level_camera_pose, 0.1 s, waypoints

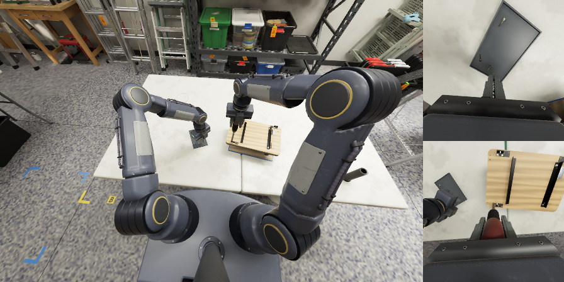R 119 547 431, -1 100 1, 99 1 -11, 35. L -59 756 464, 3 100 -6, 73 2 69, 2. Base. Camera 798, 0 85 52, 100 0 0
R530637358499600501599501489035 L485689366503600494573502569002 B500500500

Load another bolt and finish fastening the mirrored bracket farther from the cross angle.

R530638358499600500599501489000 L486687365511598482539513591000
